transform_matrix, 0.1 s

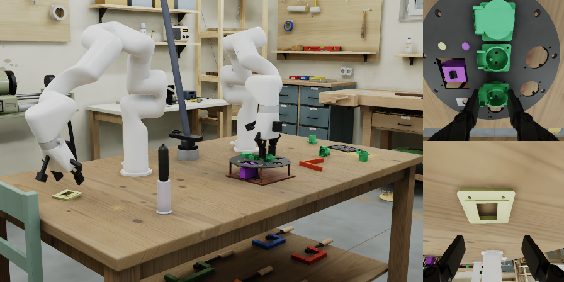R 153 -675 60, -14 45 -88, -96 -28 1, 89. L 467 -6 107, 0 0 -100, 1 100 0, 46. Camera 1681 -1496 498, -70 69 -18, 70 72 0
right matrix: 0.246 -0.959 -0.139 0.153 -0.848 -0.283 0.447 -0.675 -0.468 0.008 -0.883 0.060; gripper: 0.089
left matrix: -1.000 0.008 -0.005 0.467 0.008 1.000 -0.004 -0.006 0.005 -0.004 -1.000 0.107; gripper: 0.046

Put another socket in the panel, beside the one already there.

right matrix: 0.246 -0.959 -0.139 0.153 -0.849 -0.283 0.447 -0.675 -0.468 0.008 -0.884 0.060
left matrix: -1.000 0.008 -0.004 0.467 0.008 1.000 -0.004 -0.006 0.004 -0.004 -1.000 0.102; gripper: 0.036
